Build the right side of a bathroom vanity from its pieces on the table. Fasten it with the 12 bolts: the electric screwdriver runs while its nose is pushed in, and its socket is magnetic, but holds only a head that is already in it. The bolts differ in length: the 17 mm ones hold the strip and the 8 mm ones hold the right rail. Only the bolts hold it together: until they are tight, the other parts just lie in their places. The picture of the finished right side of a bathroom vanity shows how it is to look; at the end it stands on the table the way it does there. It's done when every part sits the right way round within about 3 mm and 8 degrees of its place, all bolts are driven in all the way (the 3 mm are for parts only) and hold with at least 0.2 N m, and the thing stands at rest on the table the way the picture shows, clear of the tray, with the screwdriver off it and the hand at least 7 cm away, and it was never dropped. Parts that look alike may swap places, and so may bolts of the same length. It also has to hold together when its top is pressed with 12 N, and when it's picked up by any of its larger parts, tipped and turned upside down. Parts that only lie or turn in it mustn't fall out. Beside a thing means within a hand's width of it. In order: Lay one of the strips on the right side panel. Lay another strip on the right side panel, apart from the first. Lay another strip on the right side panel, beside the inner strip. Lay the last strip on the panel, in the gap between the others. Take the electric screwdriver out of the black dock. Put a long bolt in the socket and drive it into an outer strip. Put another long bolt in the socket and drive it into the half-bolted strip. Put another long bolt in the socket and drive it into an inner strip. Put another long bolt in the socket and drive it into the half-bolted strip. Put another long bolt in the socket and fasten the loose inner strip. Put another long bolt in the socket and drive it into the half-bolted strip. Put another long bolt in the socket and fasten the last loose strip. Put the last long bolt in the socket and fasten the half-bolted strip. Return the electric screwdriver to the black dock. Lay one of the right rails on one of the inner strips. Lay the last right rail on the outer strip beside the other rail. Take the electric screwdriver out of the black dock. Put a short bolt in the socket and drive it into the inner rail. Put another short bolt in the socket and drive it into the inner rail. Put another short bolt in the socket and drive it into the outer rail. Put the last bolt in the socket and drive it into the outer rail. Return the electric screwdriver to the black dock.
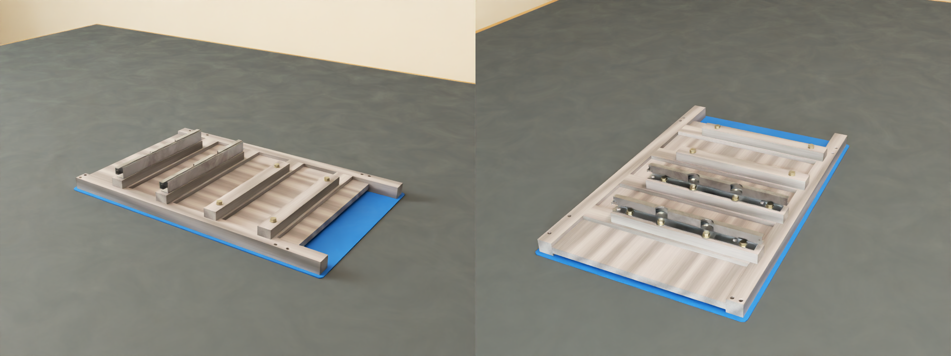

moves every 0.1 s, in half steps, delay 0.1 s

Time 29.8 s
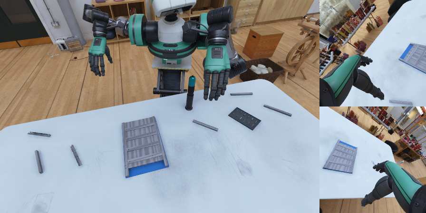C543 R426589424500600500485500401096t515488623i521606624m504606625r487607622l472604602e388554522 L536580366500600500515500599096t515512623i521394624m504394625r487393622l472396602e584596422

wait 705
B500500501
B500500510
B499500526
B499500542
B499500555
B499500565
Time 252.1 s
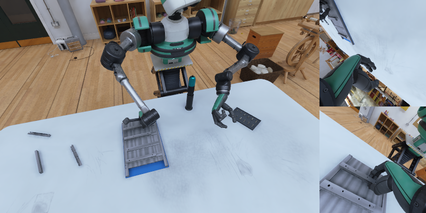C543 R466661386488599503476494597010t516536623i523561625m506561625r489543556l478542551e440574418 L573638368547538420581446523031t515476624i524430626m506430626r490460566l479461559e624605473

hold
Rm500497500
hold
hold
hold
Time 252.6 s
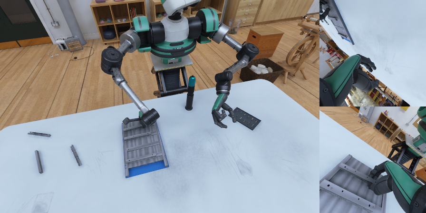C543 R466660387488599503476494597010t516536623i524561625m506561625r489543556l478542551e436580419 L573638368547538420581446523031t515476624i524430626m506430626r490460566l479461559e624605473

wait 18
R499498499
R499492499
R499486501m500497499
R499482501t502507498
R499484501
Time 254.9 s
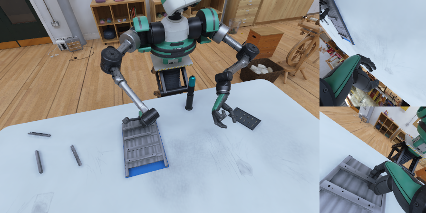C543 R466659386488599503476494597010t516536623i524561625m506561626r489543556l478542551e435580419 L573638368547538420581446523031t515476624i524430626m506430626r490460566l479461559e624605473

hold
hold
hold
hold
hold
Rt501507498
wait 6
Ri498495499
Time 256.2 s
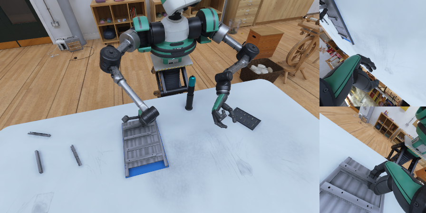C543 R466657387488599503476494597010t517536623i524561625m506560626r489543556l478542551e435579420 L573638368547538420581446523031t515476624i524430626m506430626r490460566l479461559e624605473

hold
hold
hold
Rt500507498
hold
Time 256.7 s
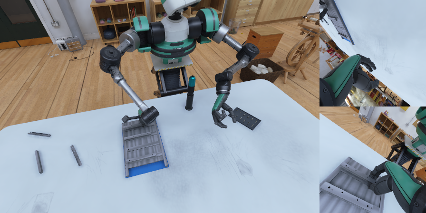C543 R466657387488599503476494597010t517536623i523561625m506560625r489543556l478542551e435579420 L573638368547538420581446523031t515476624i524430626m506430626r490460566l479461559e624605473

hold
Ri500496499
hold
hold
hold
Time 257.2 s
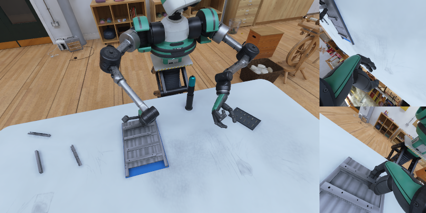C543 R466657387488599503476494597010t516536624i524561625m506560625r489543556l478542551e435579420 L573638368547538420581446523031t515476624i524430626m506430626r490460566l479461559e624605473

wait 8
Ri499495498
hold
hold
hold
hold
